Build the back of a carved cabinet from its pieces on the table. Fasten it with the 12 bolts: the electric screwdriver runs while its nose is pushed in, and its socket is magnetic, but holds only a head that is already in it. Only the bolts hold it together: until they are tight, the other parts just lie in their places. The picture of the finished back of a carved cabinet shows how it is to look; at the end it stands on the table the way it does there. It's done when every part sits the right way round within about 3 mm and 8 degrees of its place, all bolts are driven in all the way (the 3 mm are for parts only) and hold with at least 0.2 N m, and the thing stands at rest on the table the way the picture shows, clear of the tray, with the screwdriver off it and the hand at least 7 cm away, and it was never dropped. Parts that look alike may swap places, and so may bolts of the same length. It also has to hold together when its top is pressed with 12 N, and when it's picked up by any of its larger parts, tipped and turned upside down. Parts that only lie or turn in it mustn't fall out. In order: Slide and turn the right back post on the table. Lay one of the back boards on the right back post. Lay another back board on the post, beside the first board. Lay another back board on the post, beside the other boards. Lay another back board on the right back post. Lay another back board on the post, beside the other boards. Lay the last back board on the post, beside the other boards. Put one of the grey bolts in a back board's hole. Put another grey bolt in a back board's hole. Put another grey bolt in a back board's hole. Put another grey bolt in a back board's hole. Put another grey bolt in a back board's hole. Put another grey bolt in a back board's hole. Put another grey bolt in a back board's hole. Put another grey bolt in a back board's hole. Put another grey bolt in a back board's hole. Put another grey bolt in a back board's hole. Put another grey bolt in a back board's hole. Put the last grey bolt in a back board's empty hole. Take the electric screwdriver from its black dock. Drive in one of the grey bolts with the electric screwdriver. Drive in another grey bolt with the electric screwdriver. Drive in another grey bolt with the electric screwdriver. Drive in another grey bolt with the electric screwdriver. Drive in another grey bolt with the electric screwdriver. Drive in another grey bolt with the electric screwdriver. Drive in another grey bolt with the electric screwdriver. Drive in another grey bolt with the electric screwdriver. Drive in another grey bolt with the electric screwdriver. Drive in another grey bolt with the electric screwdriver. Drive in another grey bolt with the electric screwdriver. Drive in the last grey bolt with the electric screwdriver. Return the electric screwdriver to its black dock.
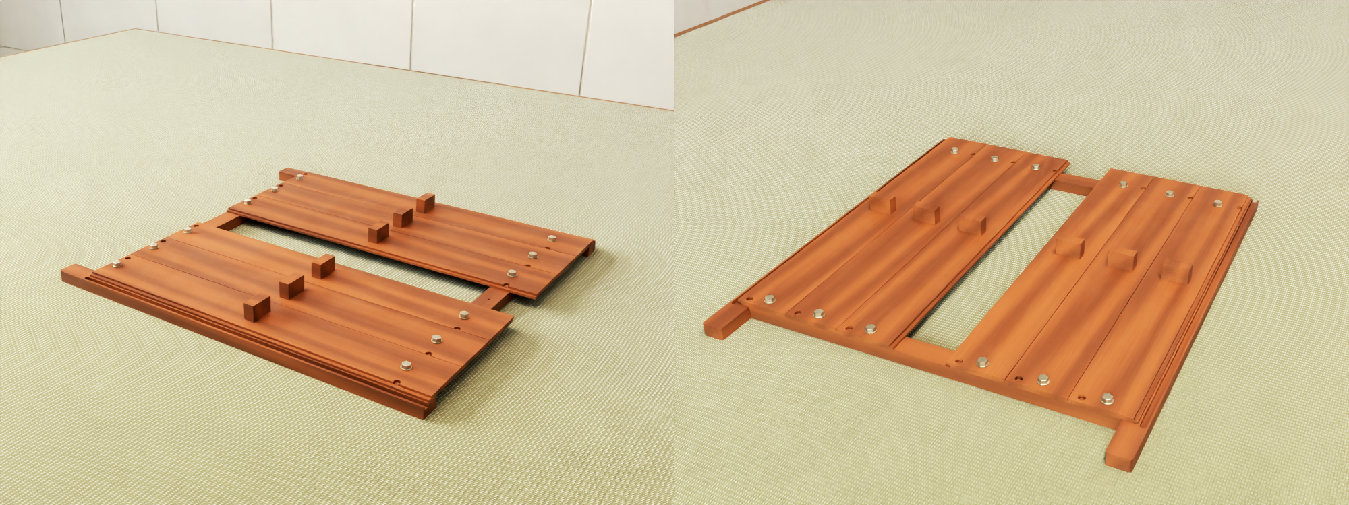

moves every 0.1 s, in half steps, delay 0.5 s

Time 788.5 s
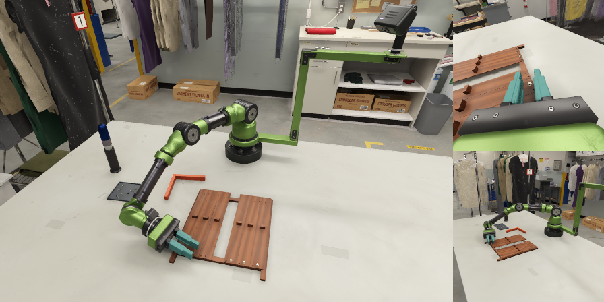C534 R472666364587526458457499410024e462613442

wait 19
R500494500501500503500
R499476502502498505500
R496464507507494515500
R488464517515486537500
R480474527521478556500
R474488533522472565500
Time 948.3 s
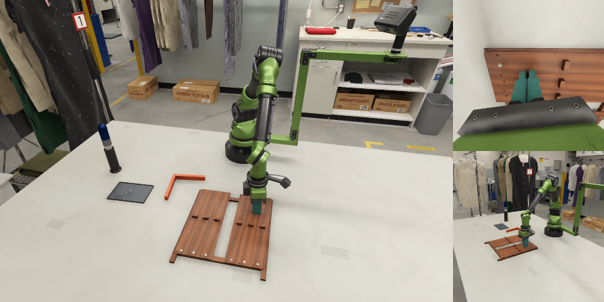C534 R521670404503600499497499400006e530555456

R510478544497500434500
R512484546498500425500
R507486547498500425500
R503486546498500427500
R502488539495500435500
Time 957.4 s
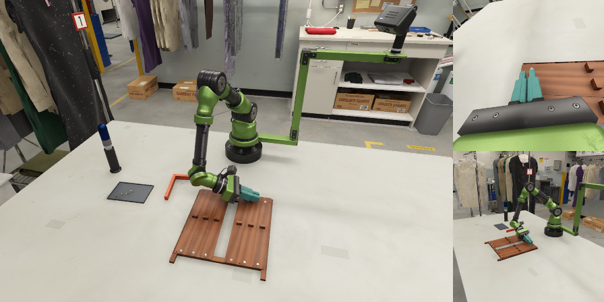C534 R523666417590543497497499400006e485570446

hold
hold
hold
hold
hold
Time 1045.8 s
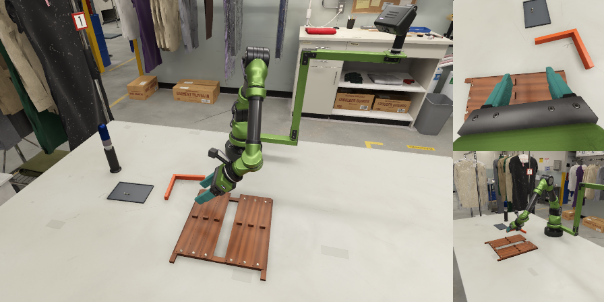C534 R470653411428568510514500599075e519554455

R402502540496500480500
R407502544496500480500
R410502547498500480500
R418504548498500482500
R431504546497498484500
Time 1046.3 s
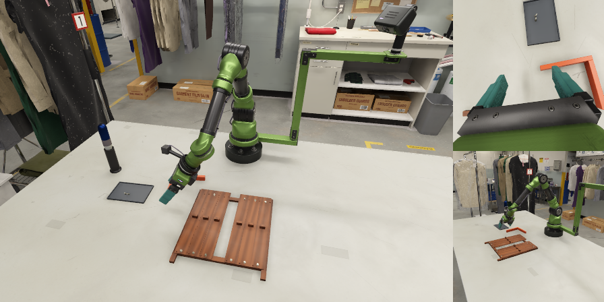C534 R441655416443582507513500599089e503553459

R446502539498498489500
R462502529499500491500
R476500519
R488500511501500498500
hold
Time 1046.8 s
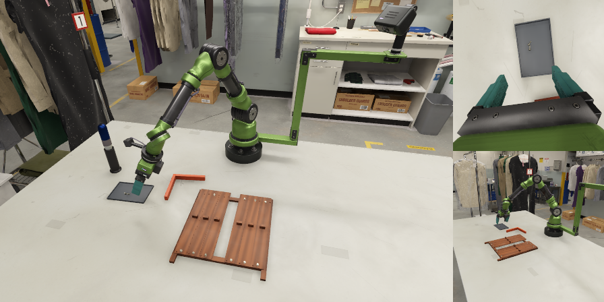C534 R416655428459591506514500599089e485555466

hold
hold
hold
hold
hold
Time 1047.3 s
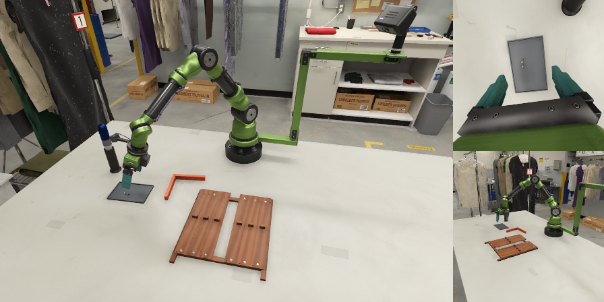C534 R407655435465594504513500599089e478557470

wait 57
R498500499501502504500
R494500498503506516500
R488502498507514530460
R484506497508518545460
R483510494513522553460
R482514492516524558500
R480516491517522556500
R484520492515518548460
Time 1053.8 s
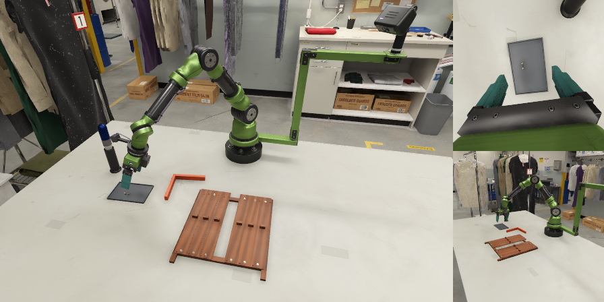C534 R407655434461592506515500599089e479557468

R489524494512514534462
R494526498507506517500
R500522500502502507500
hold
R500504500
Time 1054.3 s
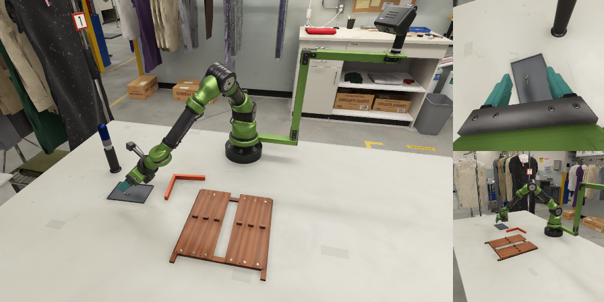C534 R402659433428564526534500594062e494568443

hold
hold
hold
hold
hold
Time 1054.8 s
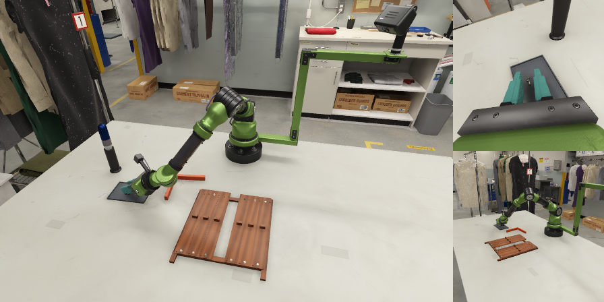C534 R401664432420550534540501592024e498580433

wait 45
R500500500500500500487
R498502499
R496508499502498501500
R496512499
R496512499
R496510499
R498512499
R500512500
R500510500
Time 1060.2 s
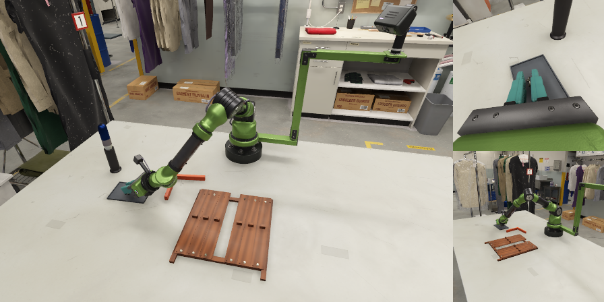C534 R400666432420550534539500592011e497581432

R500508500
R500508500501498498489
hold
R502504501500500500500
hold
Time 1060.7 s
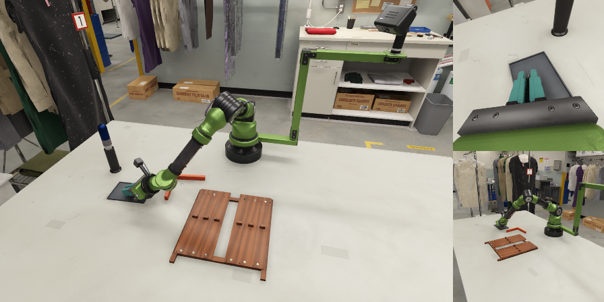C534 R400669432420549534539500592011e497584431

hold
hold
hold
hold
hold
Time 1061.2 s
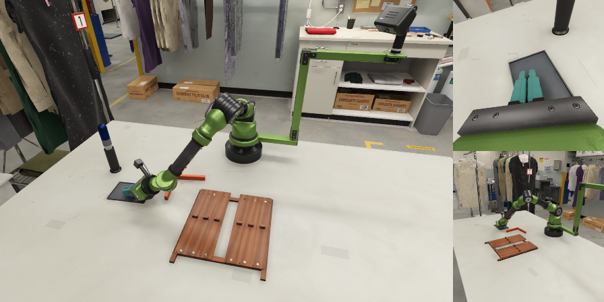C534 R400669432420549533538500592006e497585430

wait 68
R503494499
R507476498499500497500
R521456488498496493500
R545448473494490485500
R572458457493486478500
R594478448491482471500
R605494447490480467500
R612500452492478463500
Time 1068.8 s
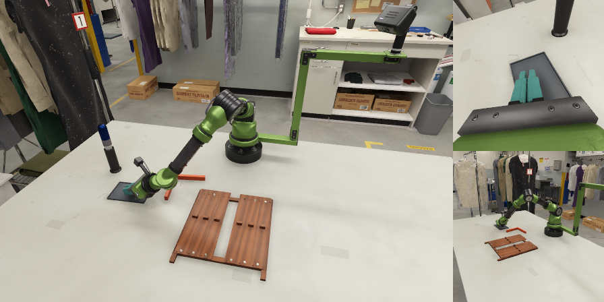C534 R401666431420551533538500592006e497583431

R616502457494476462500
R618504464494476462500
R622506472495476460500
R624504479498474457500
R625502486500474456500
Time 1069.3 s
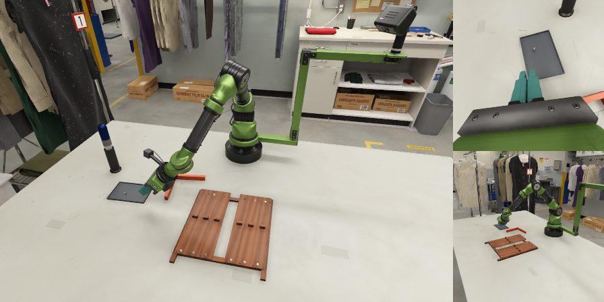C534 R423659420431570516523500597006e503564444

R625502494501474454500
R624504502504472453500
R623506513506470453500
R611510517507474456500
R592516517509478463500
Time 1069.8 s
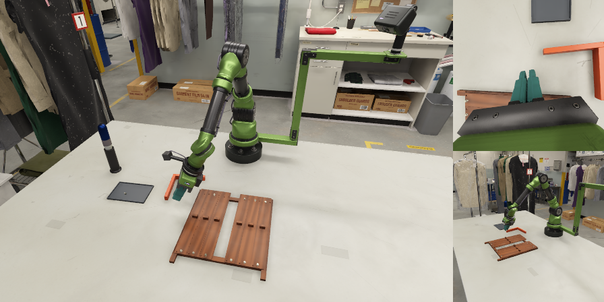C534 R455659412458591500500500600006e504552459

R563522513507484473500
R535528510505492485500
R513524505
R504512501501500498500
R500504500
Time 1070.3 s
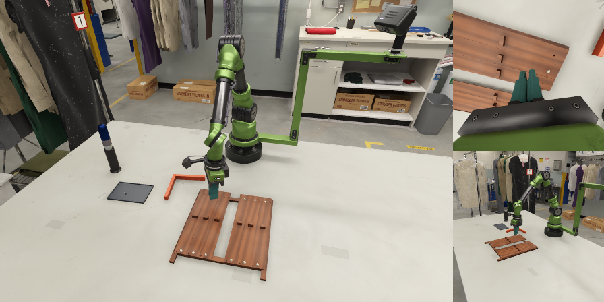C534 R486660414496600499475500597006e502548468

hold
hold
hold
hold
hold
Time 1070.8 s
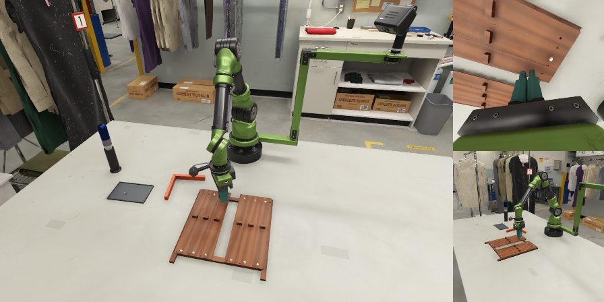C534 R492665415506600502470500595006e499550466

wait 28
R499500502
R495504515
R490510530
R488512534
R489512526
R493510514
R498508506
R499506502
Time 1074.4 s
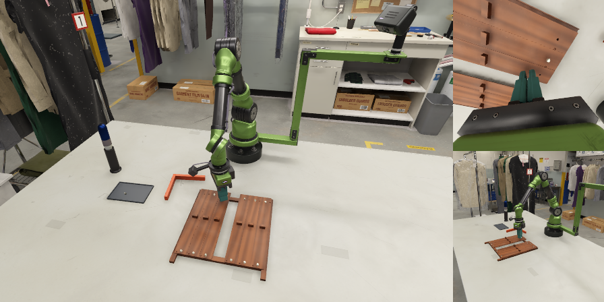C534 R491666418506600502470500595006e498550466

R500504500
hold
hold
hold
hold
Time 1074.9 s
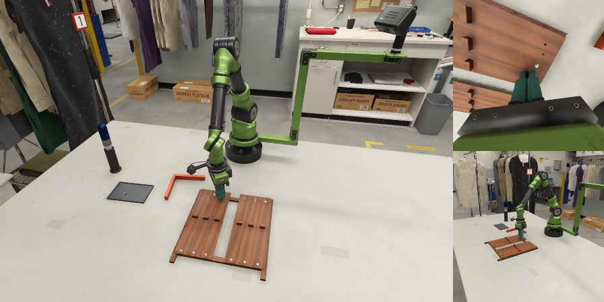C534 R490669422506600502470500595006e497550468

hold
hold
hold
hold
hold
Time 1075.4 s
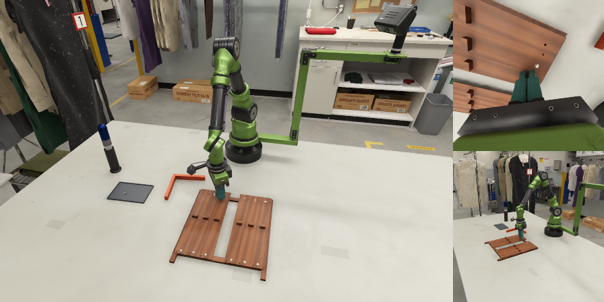C534 R490669422506600502470500595006e497550467

hold
hold
hold
R500500500
R503498499
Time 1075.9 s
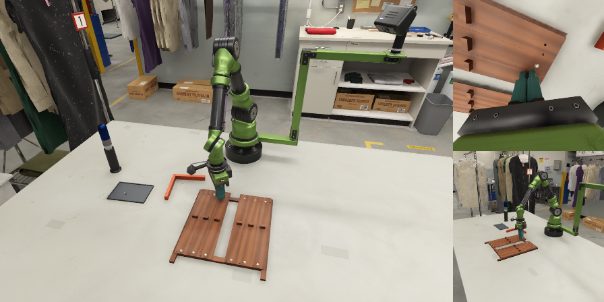C534 R490669422506600502470500595006e497550467

R504498499
R506500500
hold
R502502501
R502502501
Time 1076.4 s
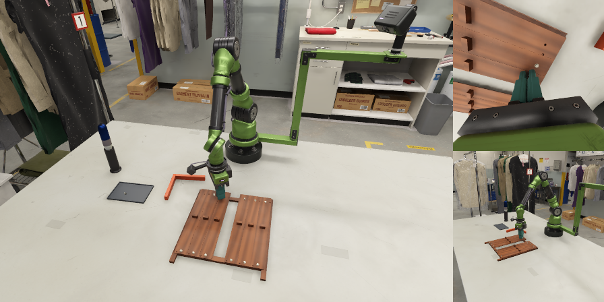C534 R490669422506600502470500595006e497550467

R502502501
R502502501
hold
R502504501
hold
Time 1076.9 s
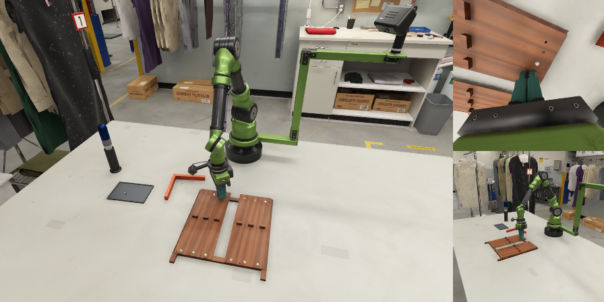C534 R491669422506600502470500595006e498550467

hold
hold
hold
hold
Re484502505
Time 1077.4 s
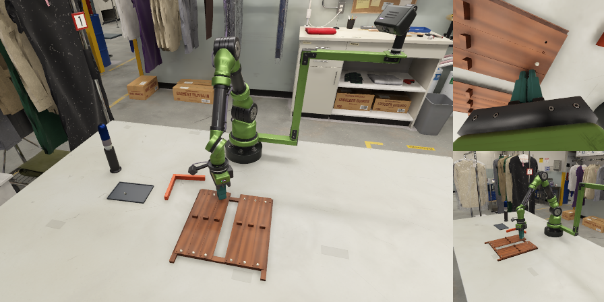C534 R491669422505600502470500595006e498550467

hold
hold
hold
hold
R500500500500500500518
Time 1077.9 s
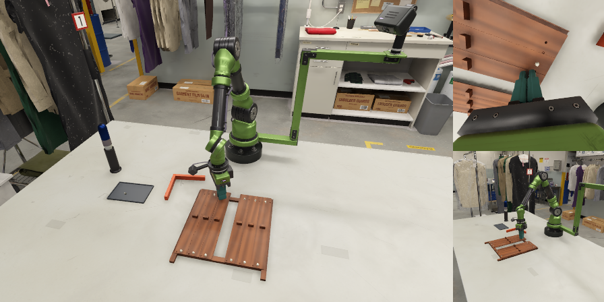C534 R491670422505600502470500595006e498550467

hold
hold
hold
hold
hold
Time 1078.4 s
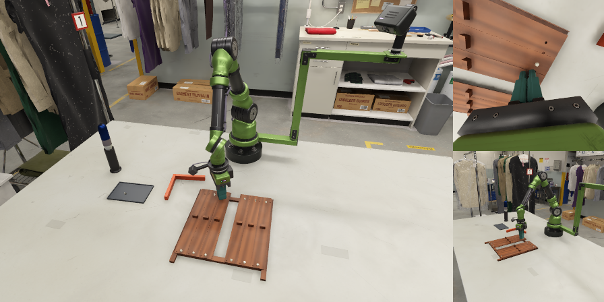C534 R491670422505600502470500595006e496550468

hold
hold
hold
hold
hold
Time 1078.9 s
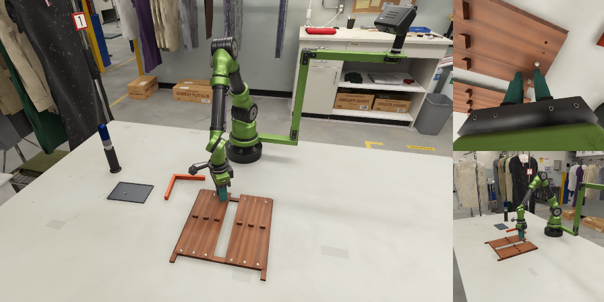C534 R491670422505600502470500595024e496550468

hold
hold
hold
hold
hold
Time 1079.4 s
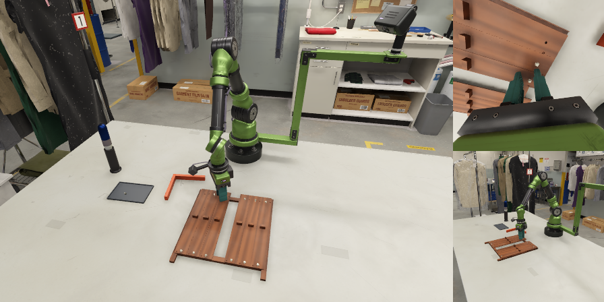C534 R491670422505600502470500595024e496550468

hold
hold
hold
hold
hold
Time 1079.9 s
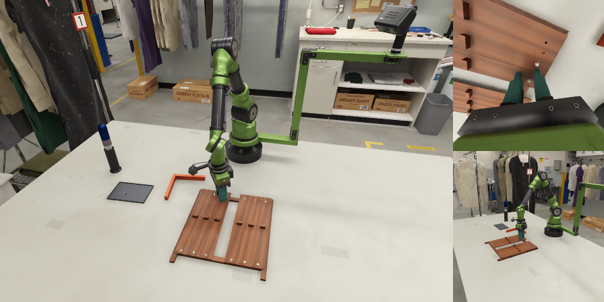C534 R491670422505600502470500595024e496550468

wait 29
R501494498
R499478497
R484464492498506506500
R455460484496516518500
R426466477494528530500
R402480472494534536500
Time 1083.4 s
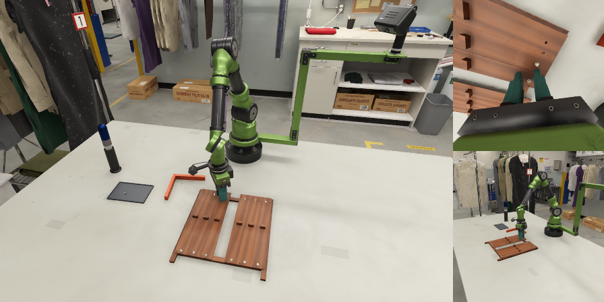C534 R491670422505600502470500595024e496550468

R390490477495538540500
R387496484498538542500
R387496491501538540500
R384496498505536540500
R384496505507534541500
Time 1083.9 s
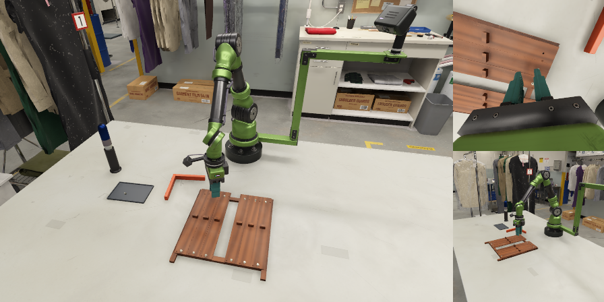C534 R482662419494600499481500598024e500548471

R388496512508534539500
R389498521511534536500
R391500528512532534500
R393500533514532532500
R396498538517530531500
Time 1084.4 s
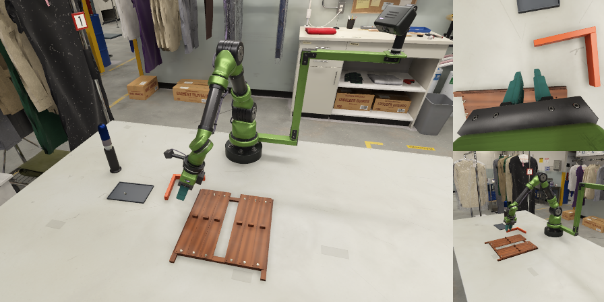C534 R452660415460591506515500599024e500552461

R400496544517530529500
R407496548516528527500
R419502546516524522500
R439516536513518517500
R460526524509512511500
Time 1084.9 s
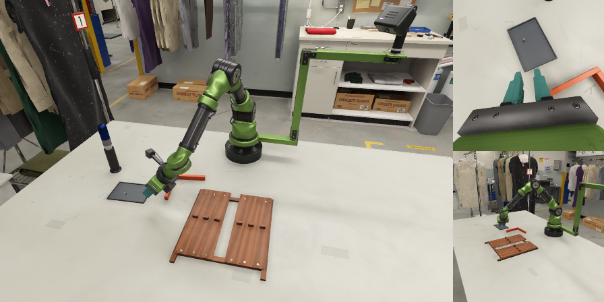C534 R423659421439573531545500589024e496564446

R479530512504506506500
R492524504
R500514500
hold
hold
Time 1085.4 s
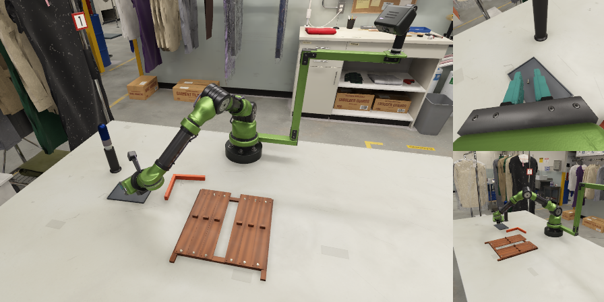C534 R400660432435553555565500576024e487581436

hold
hold
hold
hold
hold
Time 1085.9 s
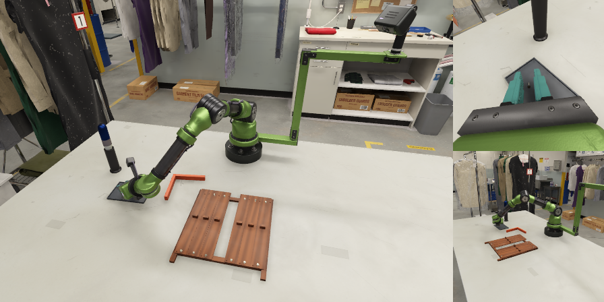C534 R398665434436550558567500574024e485586434

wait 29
R500500500500500500487
R499504497500504500500
R497508497502506501500
R497510497
R497510497499502502500
R498512499
R500512500
R500510500
R501510498
R500510500
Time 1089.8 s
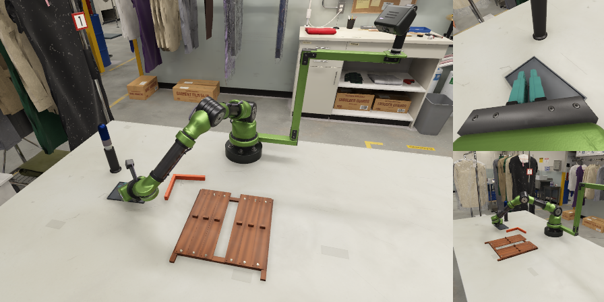C534 R397666433437550560569500573011e484589433

R500508500500500500489
hold
hold
hold
hold
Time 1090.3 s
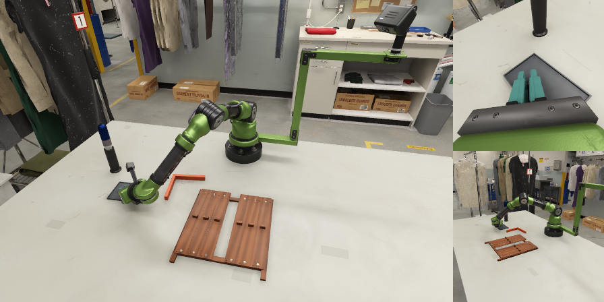C534 R397669433437550560569501572011e483591433

hold
hold
hold
hold
hold
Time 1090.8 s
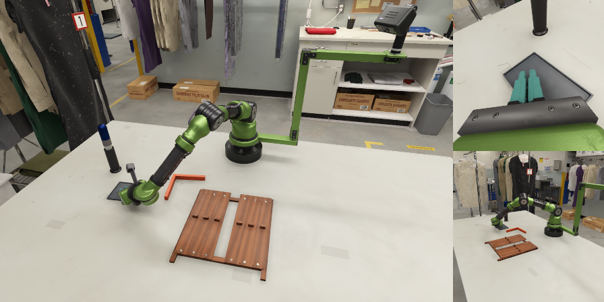C534 R397669433437549560569501572006e483592432

hold
Re508506494
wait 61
R502502501
R504488499
R507472498499498497500
R527456488494492492500
R556452479488484485500
R583462469483474477500
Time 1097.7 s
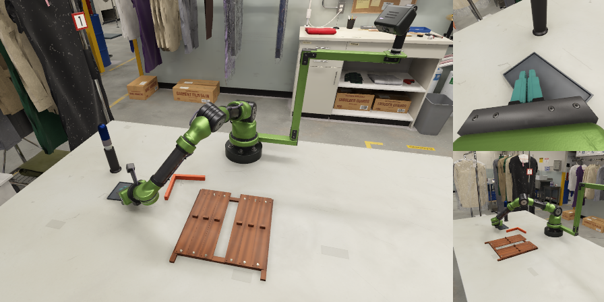C534 R397669433437549560569501572006e484593431

R598480466480468472500
R609494466480464466500
R614500469480460461500
R615502474481458457500
R615502478484458454500
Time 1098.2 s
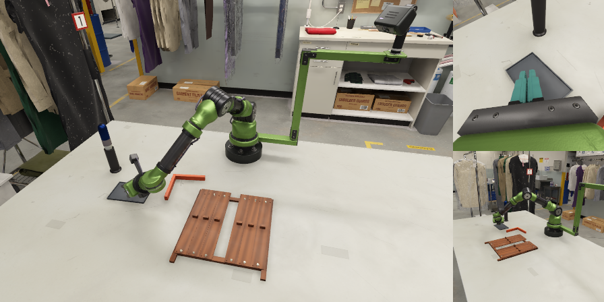C534 R405660430436558551562500578006e489581435

R618502483489456452500
R621504487492452449500
R620506490496450444500
R616506494501450443500
R599510496504456451500
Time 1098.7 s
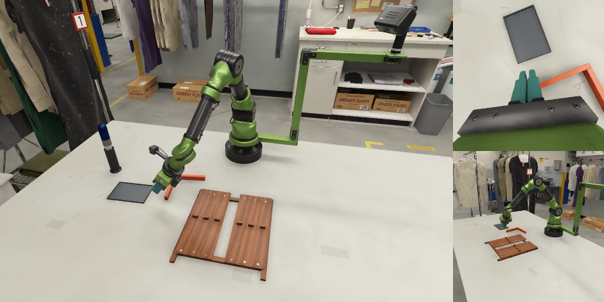C534 R435659422448584516531500595006e499557453

R578518500505464460500
R546524501505476472500
R518528502
R506522502501498496500
hold
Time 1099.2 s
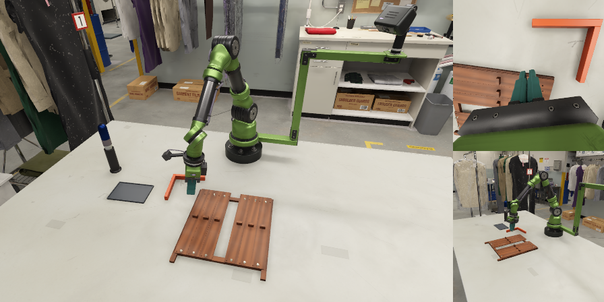C534 R466660419489599499487500599006e496549470

hold
hold
hold
hold
hold
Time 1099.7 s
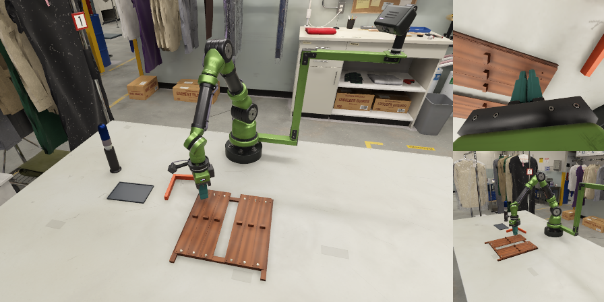C534 R475666420505600502472500596006e491551468

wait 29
R494502511
R490506522
R489508526
R490508524
R492508518
R495508515
R497508508
R499506504
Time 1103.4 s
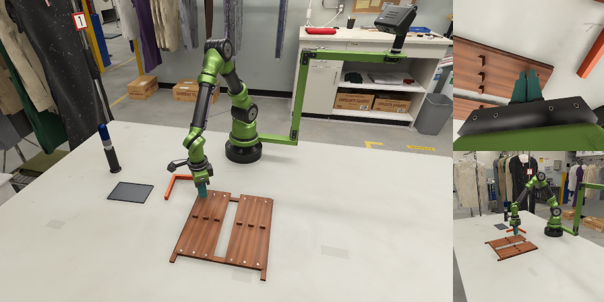C534 R473667423505600502473500596006e491551469

R500506500
hold
hold
hold
hold
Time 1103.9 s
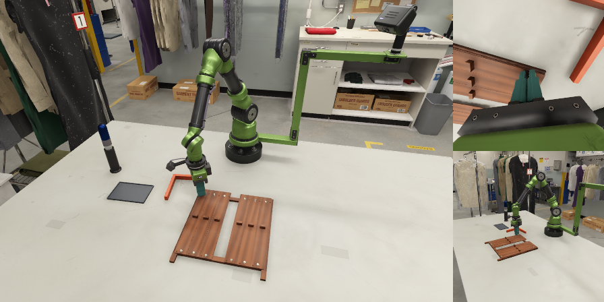C534 R471669426505600502473500596006e490551470

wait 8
R500500500
R502498501
R504498501
R506500500
R504502499
R502504501
hold
R502502501
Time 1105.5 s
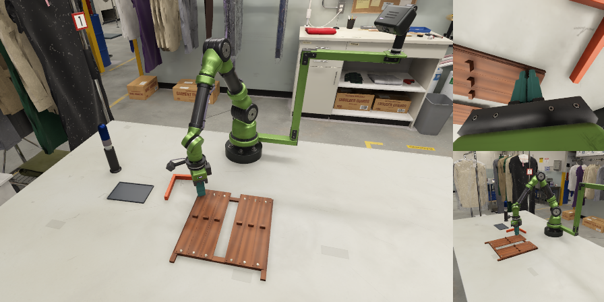C534 R472669426505600502473500596006e489551470

hold
R502502501
hold
hold
R500502500
